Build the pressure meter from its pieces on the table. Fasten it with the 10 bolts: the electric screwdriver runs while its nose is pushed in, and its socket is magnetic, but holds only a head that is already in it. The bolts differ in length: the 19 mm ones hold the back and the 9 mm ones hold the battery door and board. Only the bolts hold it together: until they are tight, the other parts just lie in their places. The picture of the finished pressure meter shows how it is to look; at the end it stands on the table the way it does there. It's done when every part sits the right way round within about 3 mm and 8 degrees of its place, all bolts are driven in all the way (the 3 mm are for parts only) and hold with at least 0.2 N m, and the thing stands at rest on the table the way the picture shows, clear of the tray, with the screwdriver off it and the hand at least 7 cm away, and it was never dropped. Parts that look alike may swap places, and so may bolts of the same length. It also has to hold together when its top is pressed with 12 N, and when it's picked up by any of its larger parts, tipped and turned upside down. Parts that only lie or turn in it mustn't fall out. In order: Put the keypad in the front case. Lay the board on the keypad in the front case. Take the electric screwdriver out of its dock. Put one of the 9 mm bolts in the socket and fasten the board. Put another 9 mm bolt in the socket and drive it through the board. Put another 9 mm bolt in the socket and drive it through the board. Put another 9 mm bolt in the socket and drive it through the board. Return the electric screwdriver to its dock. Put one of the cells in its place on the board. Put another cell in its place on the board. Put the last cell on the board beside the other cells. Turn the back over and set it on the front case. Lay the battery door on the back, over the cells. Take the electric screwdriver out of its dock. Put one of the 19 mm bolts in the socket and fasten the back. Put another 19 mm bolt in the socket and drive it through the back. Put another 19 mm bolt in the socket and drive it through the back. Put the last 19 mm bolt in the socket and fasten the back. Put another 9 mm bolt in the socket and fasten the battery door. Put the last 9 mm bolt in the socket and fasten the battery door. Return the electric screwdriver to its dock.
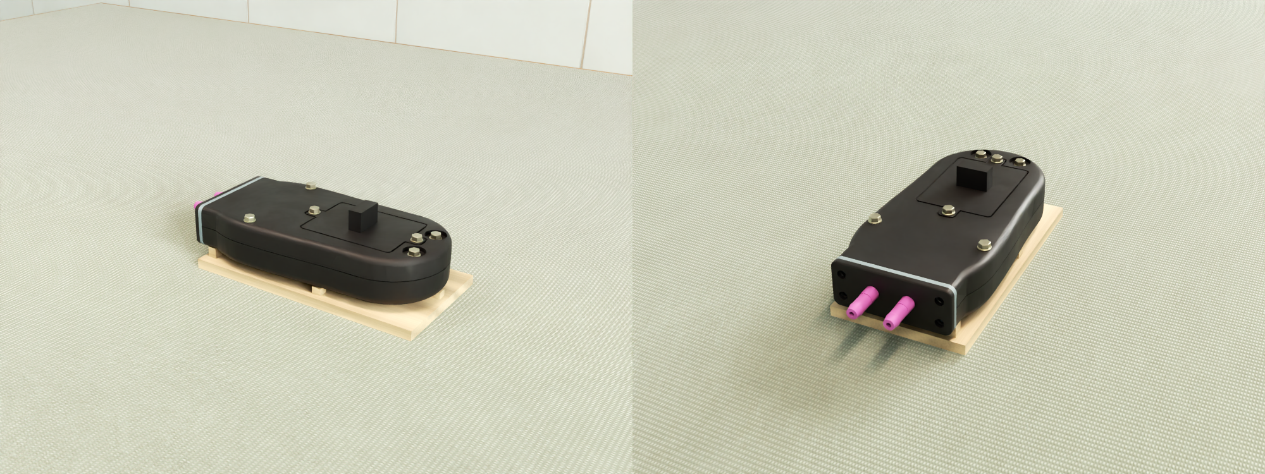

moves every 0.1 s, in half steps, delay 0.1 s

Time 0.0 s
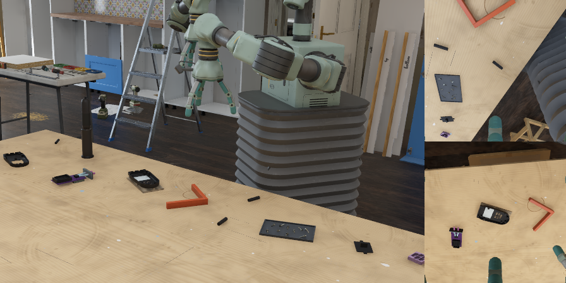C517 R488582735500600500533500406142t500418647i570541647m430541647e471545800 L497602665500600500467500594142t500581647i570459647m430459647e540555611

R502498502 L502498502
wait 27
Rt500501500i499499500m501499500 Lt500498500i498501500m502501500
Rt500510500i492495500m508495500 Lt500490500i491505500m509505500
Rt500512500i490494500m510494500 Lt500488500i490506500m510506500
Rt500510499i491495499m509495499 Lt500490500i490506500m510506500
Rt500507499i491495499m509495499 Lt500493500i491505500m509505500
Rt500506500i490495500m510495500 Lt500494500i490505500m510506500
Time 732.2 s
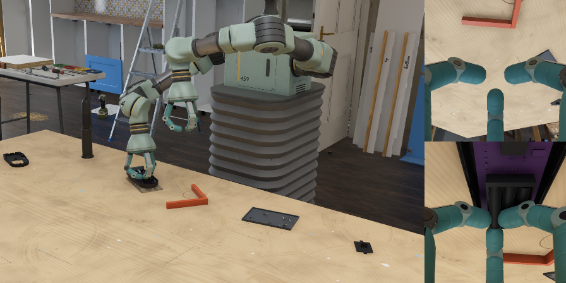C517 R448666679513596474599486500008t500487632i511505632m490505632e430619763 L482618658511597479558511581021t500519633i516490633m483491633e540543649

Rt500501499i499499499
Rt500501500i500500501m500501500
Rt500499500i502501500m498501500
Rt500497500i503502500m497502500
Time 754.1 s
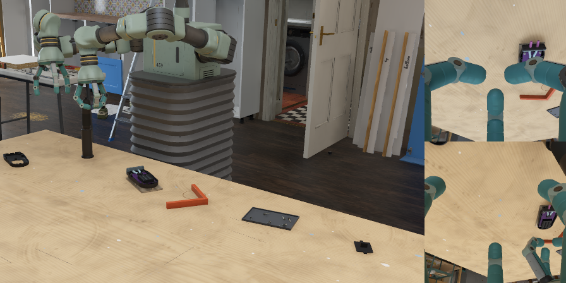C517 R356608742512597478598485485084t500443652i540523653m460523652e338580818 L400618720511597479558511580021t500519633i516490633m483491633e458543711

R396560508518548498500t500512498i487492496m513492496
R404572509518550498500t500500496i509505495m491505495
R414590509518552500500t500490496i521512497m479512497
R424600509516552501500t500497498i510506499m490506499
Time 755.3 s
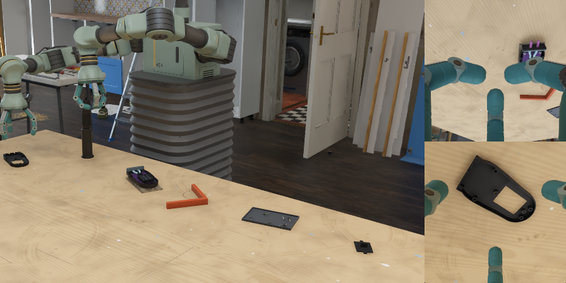C517 R320652745501600498559498419103t500440646i551530647m449530646e341594814 L400619720511597479558511580021t500519633i516490633m483491633e458543711

R484534503503518504500e512508477
hold
R500504502500504502500
hold
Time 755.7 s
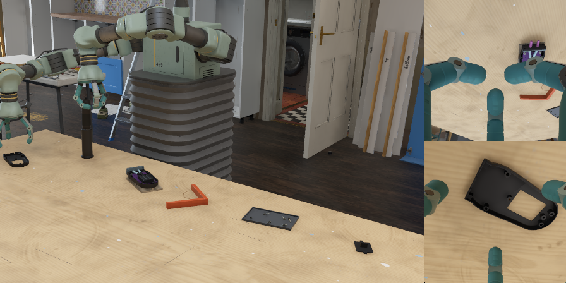C517 R318657746500600500553500415103t500440646i551530647m449530646e343594812 L400618720511597479558511580021t500519633i516490633m483491633e458542711

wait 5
R502496502
hold
hold
hold
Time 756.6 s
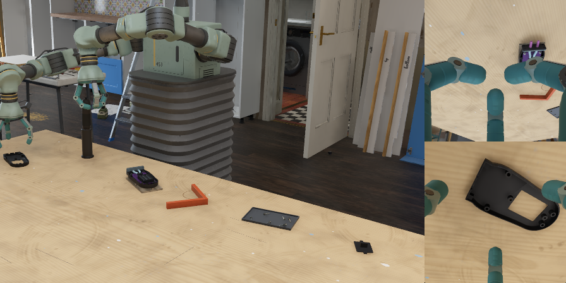C517 R317657746500600500553500415103t500440646i551530647m449530646e343594812 L400618720511597479558511580021t500519633i516490633m483491633e458542711

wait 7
R504504501
R504518499
R506536499
R506550499
R506554501
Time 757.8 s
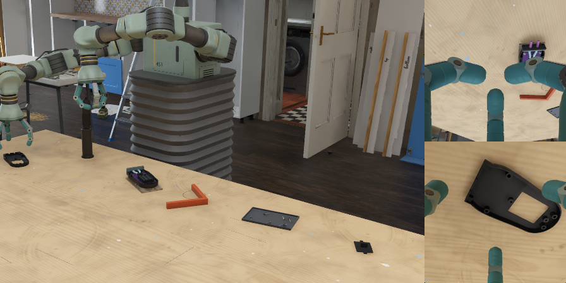C517 R318660745500600500553500415103t500440646i551530647m449530646e344597811 L400618720511597479558511580021t500519633i516490633m483491633e458542711

R504550501
R504542501
R504536501
R504528501t500510500i494496500m506496500
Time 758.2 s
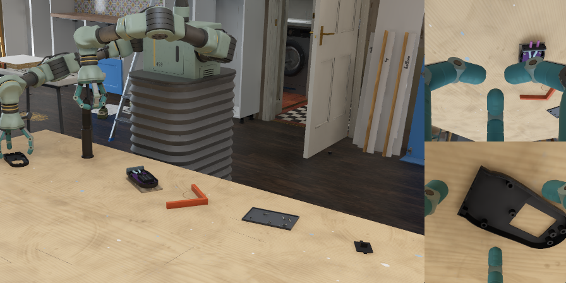C517 R318669745500600500553500415103t500440646i551530647m449530646e346601810 L400618720511597479558511580021t500519633i516490633m483491633e458542711

R504518501t500515500i489494500m511494500
Ri489494500m511494500
Rt500506500i489494500m511494500
Rt500506500i489494500m510494500
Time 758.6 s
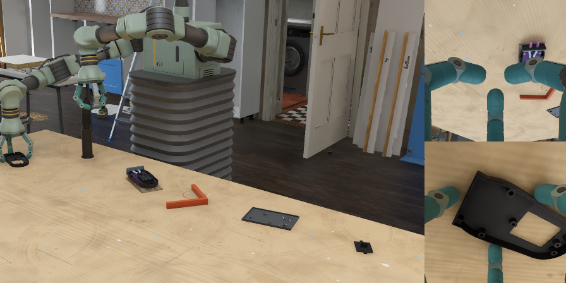C517 R318671745500600500553500415081t500454646i544525646m457525646e346602810 L400618720511597479558511580021t500519633i516490633m483491633e458542711

Rt500504500i499500500m501500500
Rt500503499i495498499m505498499
Rt500506499i490495499m510495499
Rt500507498i486493498m513493498
Rt500507499
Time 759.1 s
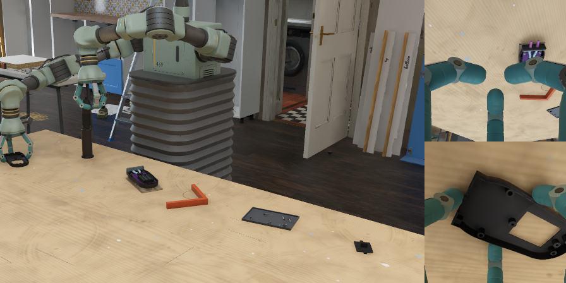C517 R318671745500600500553500415077t500457646i542524646m459523646e346602810 L400619720511597479558511580021t500519633i516490633m483491633e458543711

hold
hold
Ri488494499
hold
hold
hold
Ri487495499m513494498
hold
hold
Rm513495498
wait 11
Ri487495498
Rm513495498
hold
hold
Ri486496499m513496498
hold
hold
hold
hold
hold
Rt500505499
hold
hold
hold
Lt500503502i503499502m498499502
Lt500515511i514492511m487492511
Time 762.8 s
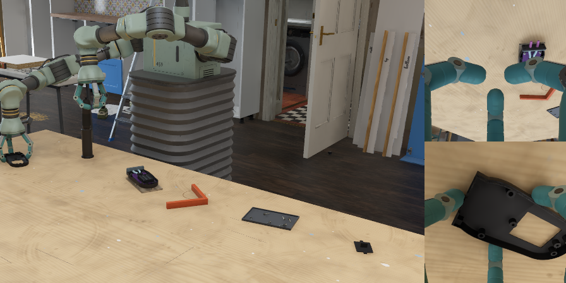C517 R318671745500600500553500415077t500457646i542525646m459524646e346602810 L400618720511597479558511580022t500519633i517490633m483491633e458543711

Lt500533516i534481516m467481517
Lt500548512i546474511m454473512
Lt500542503i540477502m460476502
Lt500530498
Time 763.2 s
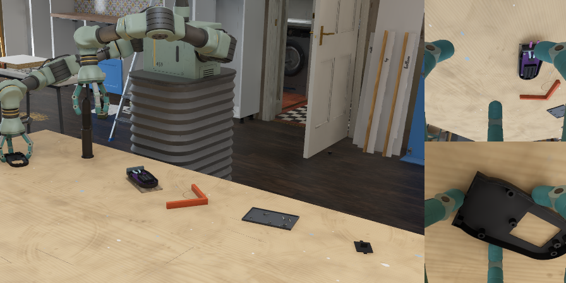C517 R318671745500600500553500415077t500457646i542525646m459524646e346602810 L400618720511597479558511580132t500572649i565462648m435462649e458543711

Lt500514497
hold
hold
Lt500501500m499500500
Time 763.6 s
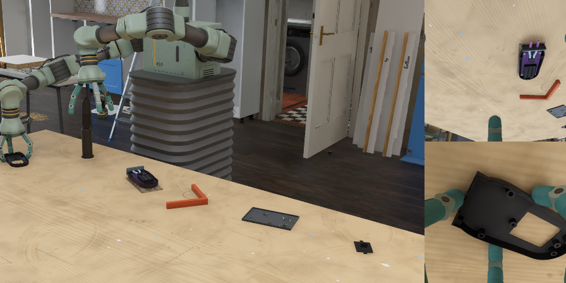C517 R318671745500600500553500415077t500457646i542525646m459524646e346602810 L400618720511597479558511580142t500581646i571459647m430459647e458543711

hold
hold
hold
Rm514496498
Ri486496498
hold
hold
hold
hold
Rt500504500
Ri486497499
hold
hold
hold
hold
hold
hold
hold
hold
Rt500504499
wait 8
R502498502 Lt500499500
R502484502 L504496499503492504500
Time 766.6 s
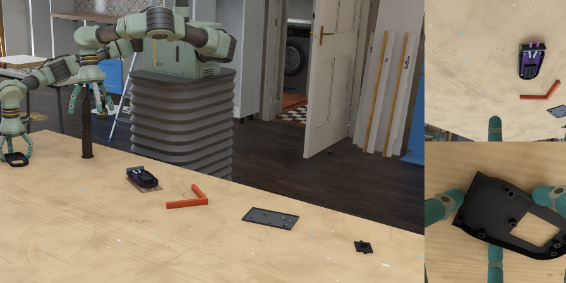C517 R318671745500600500553500415077t500457646i542525646m459524646e346602810 L400618720511597479558511580142t500582647i571459647m429459647e458543711

R502464502 L506494497504482507500
R502434502498496500500i485496498 L509492494507468515500t500496501i495503502m506503502
R502406502498490498500 L513490491510456520500i494503502m506504502
R503388504491474494500m514497498 L517488491513446526500t500496501i494503502m506504502
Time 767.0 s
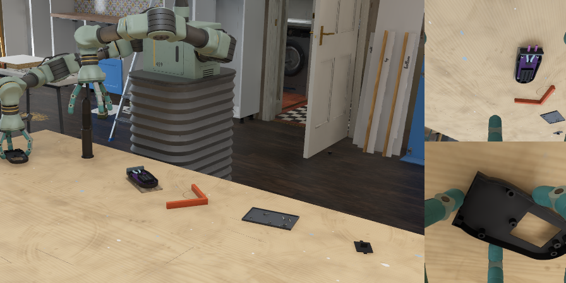C517 R318663745500600499555499417077t500457646i542525646m459524646e344598811 L400618719507598484544511589138t500578648i566462648m434462648e461543708

R503384504486456491500 L518488488516440529500m503502501
R501384506481442485500i486497498 L518486488518436531500t500498501i497502501m503501501
R499386506478432484500 L516486489518432531500t500499500i498501500m501501500
R499388504477430484500 L517486491520432531500t500498500i498501500m502501500
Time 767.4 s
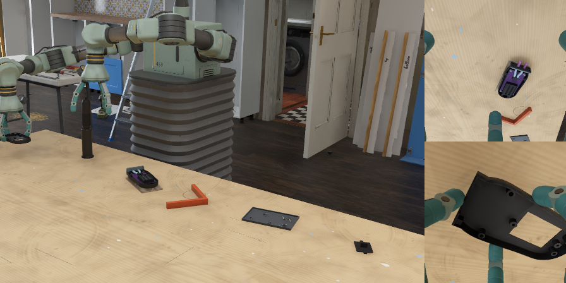C517 R318648746507599492573489433077t500457646i542525646m459524646e340589816 L402616718496600493515508599132t500576648i563463649m437463649e471548701

R500390502477428484500 L518486488522430528500
R501390504473430487500 L518486488525432526500t500498500i498501500m502501500
R503388504469430490500 L518486486529432523500
R503388504467432490500 L518488486532434520500t500498500i498501500m502501500e561556470
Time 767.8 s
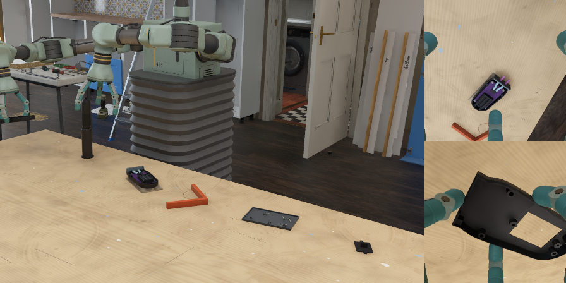C517 R318629746520596483593475471077t500457646i542525646m459525646e337581819 L404614716482598503474493596126t500573648i560465649m439465649e481553695

R501390506464432493500 L518488486534434520500i499501499m501501499
R501390504464432493500 L518488486534434520500t500498500i499501500m502501500
R500392502462432495500 L518486486536434517500i499501499m501501499
R500390502460434496500 L518486488538434515500t500497500i498501500m502501500
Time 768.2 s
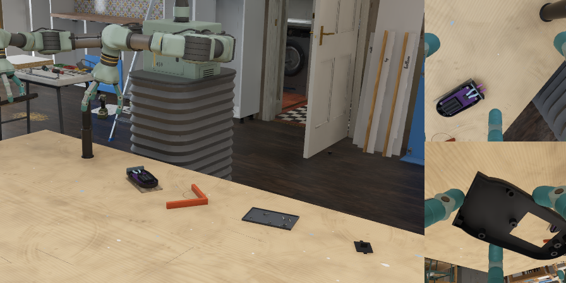C517 R318613746532591474595470510077t500457646i542525646m459524646e336572820 L406612714470595512445472579121t500571648i559466649m441466649e491561691

R502390502459434498500 L518486486541436512500t500498499i498501499
R502390502455438501500 L518488486545438510500t500497500i498501500m502501500
R502390502453438501500 L518488486547440509500t500498499
R502392502452440503500 L518488486548440507500t500497500i498501500m503502500
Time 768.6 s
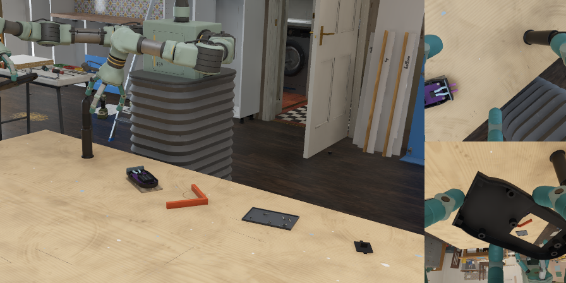C517 R318598746541585467587475543077t500457646i542525646m459524646e337564819 L407611713460589521427456552116t500567648i557467648m443467649e500569689

R504392501452440503500 L518488486550440506500m502501499
R512400500450442504500 L518488486550442506500t500498500i497502500m503502500
R522410496448444504500 L516488489550442506500t500498499i498501499m502501499
R539436492448448506500 L514490489550448504500t500497500i497502500m503501500
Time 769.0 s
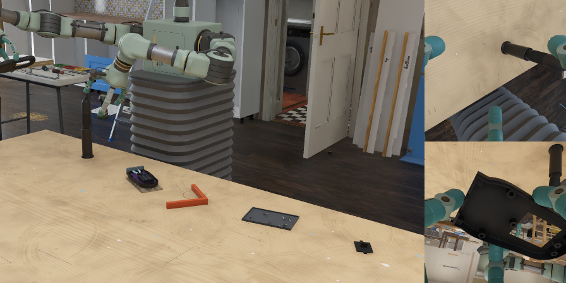C517 R318583745551576461569491572077t500457646i542525646m459525646e340555814 L409609711449581529418444514109t500564647i554469648m446469648e508576689

R557462491451454508500 L515490491549454501500t500501499i503498498m497498498
R575484489451458510500 L513492493549460499500t500501500i503499499m497498499
R589494487449458508500e477576547 L513490493553460498500
R599498483445456509500 L513490491556458497500t500497500i498501500m502501500
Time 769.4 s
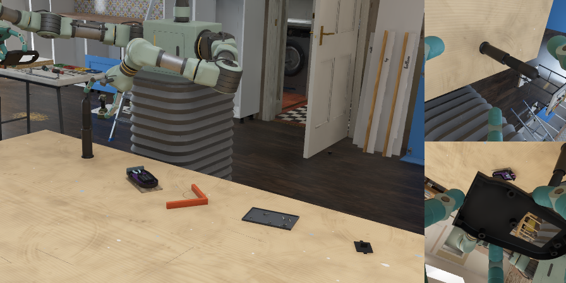C517 R328578743558568455549514586077t500457646i542525646m459525646e337560821 L411608709442573536419445480112t500565647i556468647m445468647e513583689

R604498480441456510500 L516490489560456496500t500498500i499500500m501501500
R608496479439458512500 L516488487562454496500t500498500
R608494479435460513500 L516488489564456494500t500495500i495503500m505503500
R606496481435462513500 L516488489566458493500
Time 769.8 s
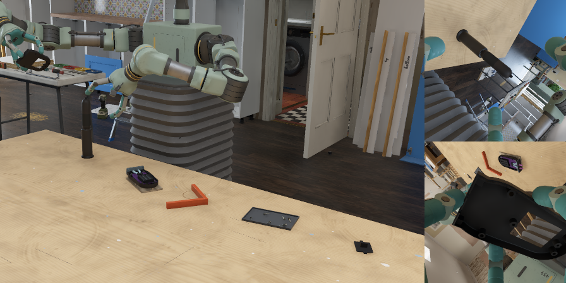C517 R343578739565557450527544586077t500457646i542525646m459525646e335573826 L413606707434561543427459446107t500561647i554469647m447469647e519590690

R604498482433462513500 L515488491567464491500t500496500i495503500m505503500e525530511
R604500482434464515500e509580496 L514488489567468489500t500496500i496502500m504502500
R604500480432468515500 L514488487569470488500t500502500i502499500m498499500
R604500480432470515500 L514490489571472486500t500502500
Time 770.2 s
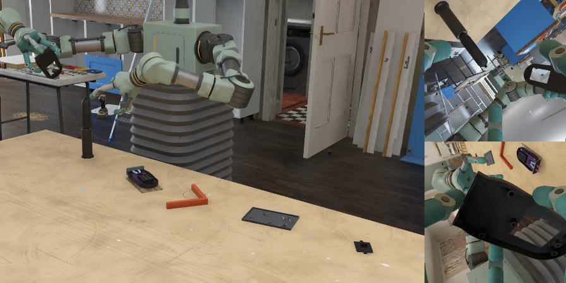C517 R359578735572544446507573568077t500457646i542526646m459525646e336585827 L414604706428548550438487423097t500557647i549472647m451472647e523594692

R604500480430474516500 L514490489571472488500
R606500481430476518500 L515488491571474486500i501500500m499500500
R606502479428478518500 L515490491571476486500
R606502479428480518500 L513490491572480484500
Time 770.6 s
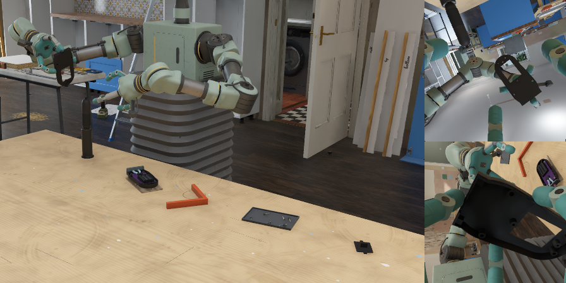C517 R375578732576530442492592537077t500458646i542526646m459525646e339597826 L416603704423534555450522416102t500559647i552471647m449471647e526599694

R606500477428482518500 L512492489574484483500
R606500477427486521500 L510490490574488481500
R606498477427488521500 L512490489574490481500
R598502481429490520500 L513490491574492481500
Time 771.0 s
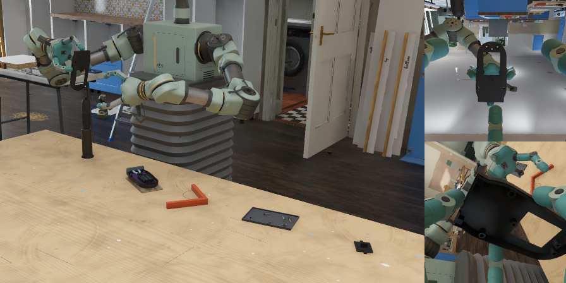C517 R391578728579516440480598499077t500458646i542526646m459525646e344608821 L418601702421519559460557428102t500559647i552471647m449471647e528604696

R583510486434492517500 L513490493574492483500
R562520492444494515500 L502490500568494485500
R536528497455496511500 L479490516555494487500
R516526501467498509500 L458492533537496491500
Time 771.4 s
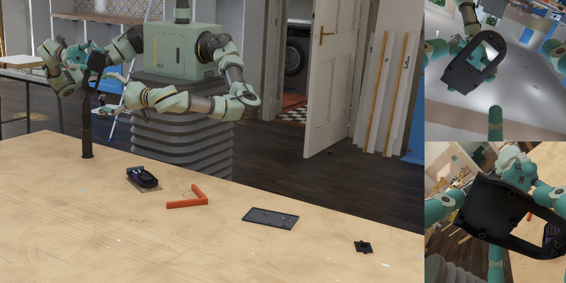C517 R402580725580503440472590468077t500458646i542526646m459525646e351619818 L419600702420503560468582453102t500559647i552471647m449471647e528608697

R505518503 L449494541
L454496537
R500502502496500501500 L472496526
hold
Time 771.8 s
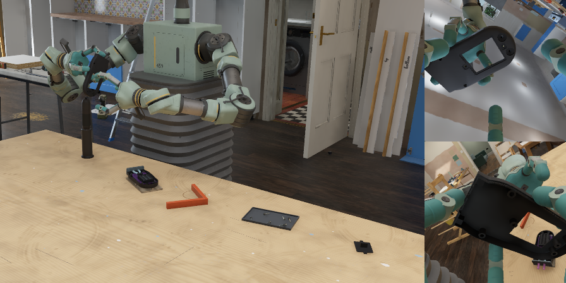C517 R402583726580500440470587460077t500458646i542526646m459525646e353622819 L411599707420500559471587460102t500559647i552471647m449471647e524610698

R502498502
hold
hold
hold
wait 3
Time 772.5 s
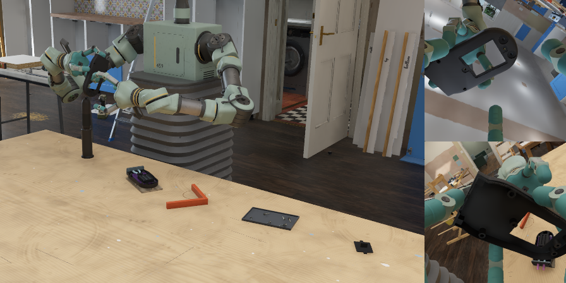C517 R403583725580500440470587460077t500458646i542526646m459525646e353622819 L411599707419500559471587460102t500559647i552471647m449471647e523610698

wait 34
L497498505
L486496513
L474494523
L466492533500502502500
L460492536
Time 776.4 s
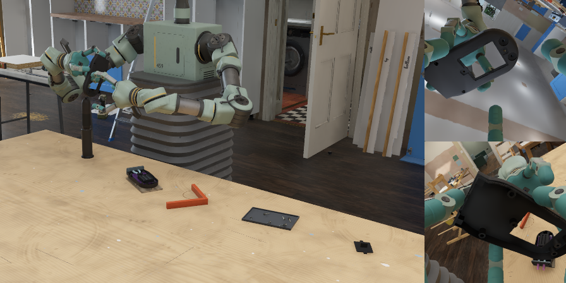C517 R403583725580500440470587460077t500458646i542526646m459525646e353622819 L407599710420500560470587460102t500559647i552471647m449471647e521611698

L462494534
L467496529
L470496524
L476496521t500495500i496502500m504502500
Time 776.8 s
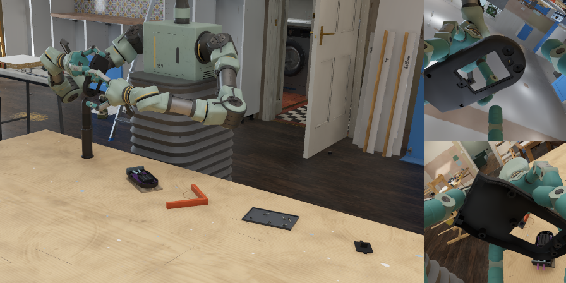C517 R403583725580500440470587460077t500458646i542526646m459525646e353622819 L402598714420499560469587460102t500559647i552471647m449471647e516612698

Lt500488500i490505500m510505500
L492498512i490505500m510505500
Li490505500m510506500
L501498504t500497500i490506500m510506500
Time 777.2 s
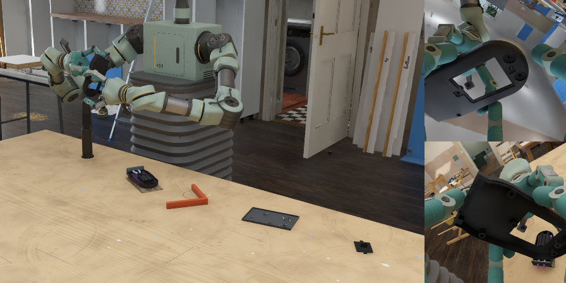C517 R403583725580500440470587460077t500458646i542526646m459525646e353622819 L400598716420499560469586460079t500547647i542476647m459477647e515612698

Lt500492500i501500500m500500499
Lt500495500i499500500m501500500
Lt500498499i494503499m506502499
Lt500497499i488506498m512506499
Lt500496499i488507498m512507498
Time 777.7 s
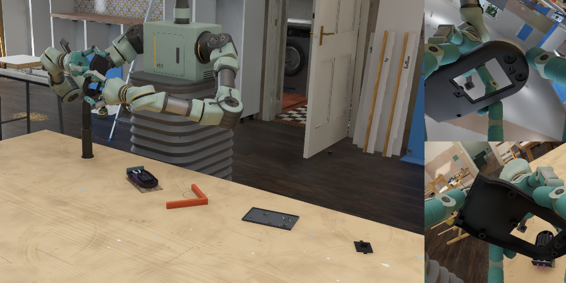C517 R403583725580500440470587460077t500458646i542526646m459525646e353622819 L400598716420499560469586460073t500542646i541478647m460479647e515612698

Li489505498m511505498
hold
hold
Lt500496499
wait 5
Rt500501500i491497499m508498499
Rt500501500i498500500m501500500
Rt500499500i501501500m499501500
Rt500497500i502501500m498501500
Rt500496500i503502500m498501500
Rt500491500i505503500m495503500 Lm511503498
Rt500483500i512506500m488506500
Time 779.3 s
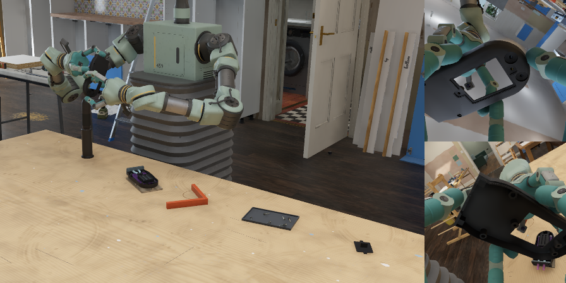C517 R403583725580500440470587460084t500454646i545528646m456527646e353622819 L400598716420499560469586460074t500543646i541478647m460479646e515612698

Rt500484500i510504500m490505500
Rt500490500i505501500
hold
Rm499500500
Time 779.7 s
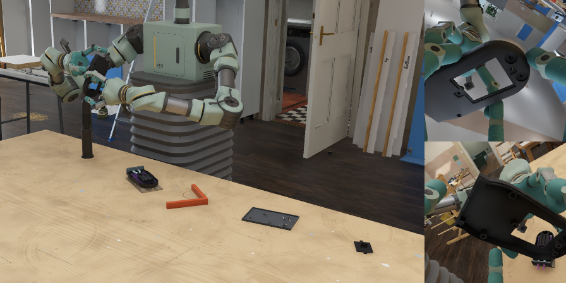C517 R403583725580500440470587460110t500438646i555532647m446532646e353622819 L400598716420499560469586460074t500543646i541478647m460478646e515612698

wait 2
Li488503499
R495498507
R483498516
R467498529
R451496540
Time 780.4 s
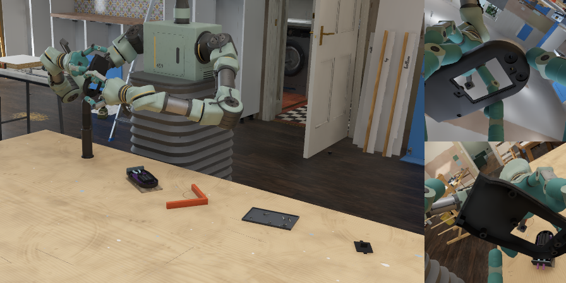C517 R401583726580500440470587460110t500437646i555532647m445532646e352622821 L400598716420499560469586460074t500543646i541478647m460478646e515612698

R437498551
R423500562
R414502570
R412502570
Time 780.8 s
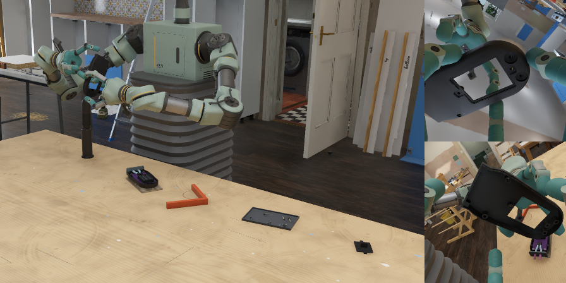C517 R392583734580500440470587460110t500437646i555532647m445532646e349621830 L400598716420499560469586460074t500543646i541478647m460478646e515612698

R421500562
R432496550
R452496536
R472496522
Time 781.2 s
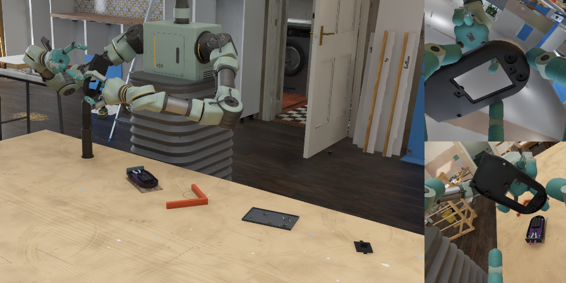C517 R379584743580500440470587460110t500437646i555532647m445532646e346618838 L400598716420499560470586460074t500543646i541478647m460478646e515612698

hold
hold
hold
Li488503498
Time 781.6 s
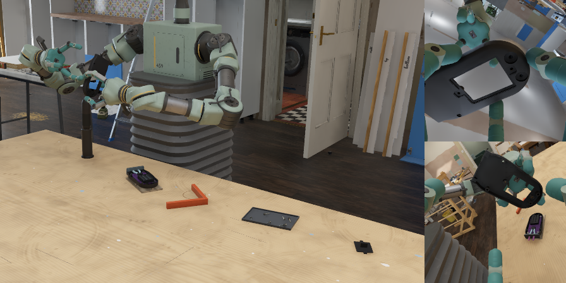C517 R376584745580500440470587460110t500437646i555532647m445532646e346618839 L400598716420499560469586460074t500543646i541478647m460478646e515612698

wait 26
Lm512503498
hold
hold
hold
Lt500497500
hold
hold
hold
L504500499498500498500
L513508493494500491500
L527520482488500482500
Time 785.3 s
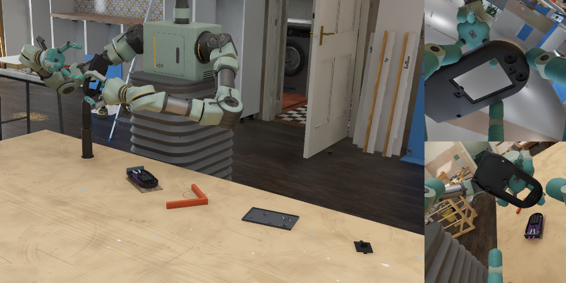C517 R376584745580500440470587460110t500437646i555532647m445532646e346618839 L400599716420500560470586460073t500542646i541478647m460479646e515611697

L544538473480500469500
L556552465474500460500
L567564456468498451500
L572572451463498444500
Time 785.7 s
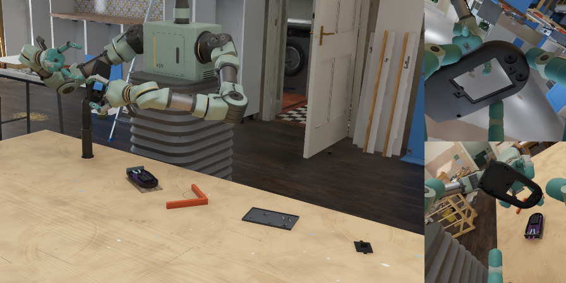C517 R376584745580500440470587460110t500437646i555532647m445532646e346618839 L406605712421518559483586451073t500542646i541478647m460479646e521603694

L577576448460498441500
L581578447459498439500
L583580447459498439500
L581580447457498439500
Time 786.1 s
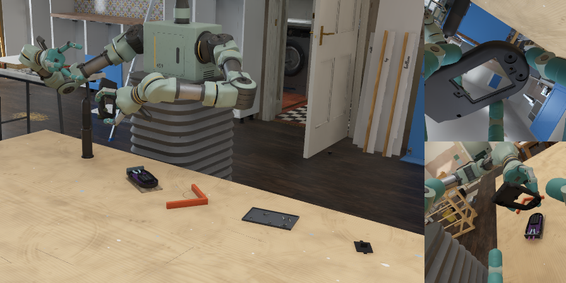C517 R377584745580500440470587460110t500437646i555532647m445532646e346618839 L418618704431552551508575435073t500542646i541478647m460479646e527590692

L579580446457498439500
L577580446457496439500
L577580446457496439500
L577582446457496439500
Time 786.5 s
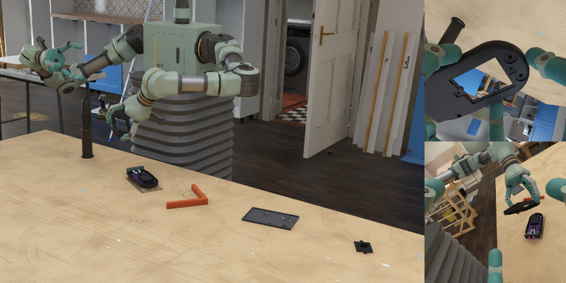C517 R377584745580500440470587460110t500437646i555532647m445532646e346618839 L430632695452580536530553421073t500542646i541478647m460479646e527582690

L577582446455496439500
L575582448456496441500
L570578454459496445500
L562574461464496452500i487503498
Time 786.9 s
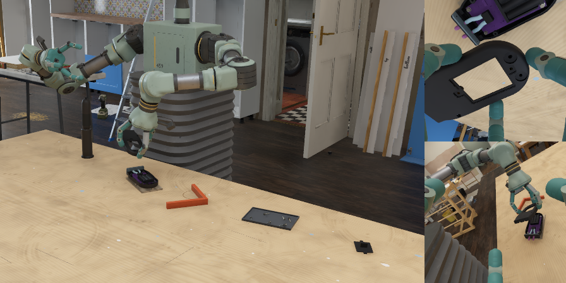C517 R377584745580500440470587460110t500437646i555532647m445532646e346618839 L443646686479597515544523413073t500542646i541478647m460479646e523578689

L545568471475496464500
L529562482483498477500
L517554491i488503498
L510544498495500493500m512502498
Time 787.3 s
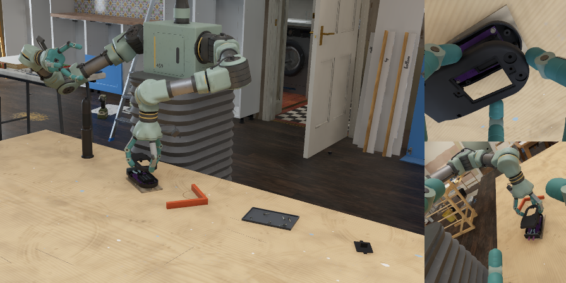C517 R377584745580500440470587460110t500437646i555532647m445532646e346618839 L450656681498600501548502412073t500542646i541478647m460479646e518579689

L504528501
L503514504
hold
hold
